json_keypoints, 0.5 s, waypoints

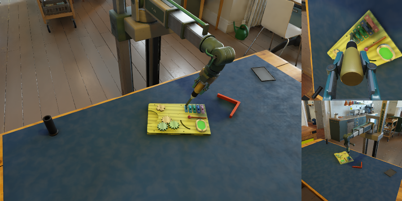R 668 -21 180, -33 -12 -94, 88 32 -35, 34. Base. Camera 1320 -602 872, -66 33 -67, 45 90 0
{"arm": {"points": [707.3, -7.0, 292.7, 643.9, -29.9, 189.8, 691.6, -12.6, 170.8]}, "base": [0.0, 0.0, 0.000]}

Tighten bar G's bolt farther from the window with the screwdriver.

{"arm": {"points": [692.7, -11.3, 320.4, 641.0, -30.7, 211.6, 681.1, -16.3, 199.0]}, "base": [0.0, 0.2, 0.000]}
